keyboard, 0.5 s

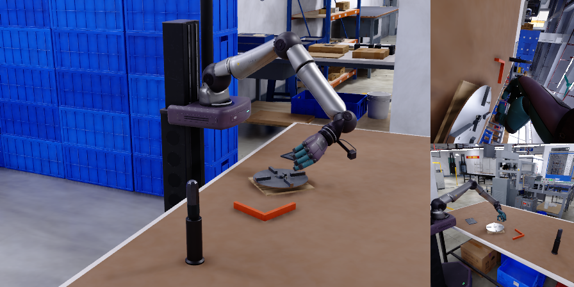R 240 606 1738, -80 58 16, -21 -2 -98, 4, tips 18 34 106, 18 61 108, 7 43 74, -10 40 66, -21 39 59. Base. Camera 682, 0 29 96, 100 1 0

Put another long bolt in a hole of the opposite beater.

> d13 r14 w4 q10 x1 index 0 -1 0
